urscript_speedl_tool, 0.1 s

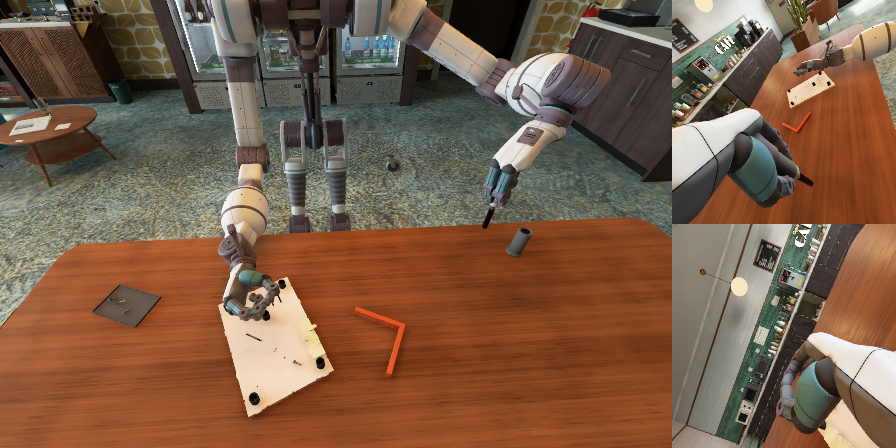R -148 572 363, 87 -20 -45, -45 7 -89, 0, tips 24 51 133, 28 65 134, 9 56 79. L 375 436 560, 5 100 -2, 76 -3 65, 16, tips 20 -33 152, 32 -75 154, 8 -65 154. Base. Camera 1487, -1 68 73, 100 2 0

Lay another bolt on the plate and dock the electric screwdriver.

speedl(in_tool([0.000, 0.000, 0.000, 0.00, 0.00, 0.00]), a=5) # right
rq_move(254) # right
set_thumb([0.000, 0.000, 0.000]) # right
set_index([0.000, 0.000, 0.000]) # right
set_middle([0.000, 0.000, 0.000]) # right
speedl(in_tool([-0.076, 0.196, 0.031, 0.02, 0.01, -0.23]), a=5) # left
rq_move(252) # left
set_thumb([0.000, 0.000, 0.000]) # left
set_index([0.000, 0.000, 0.000]) # left
set_middle([0.000, 0.000, 0.000]) # left
set_base([0.000, 0.000, 0.00])
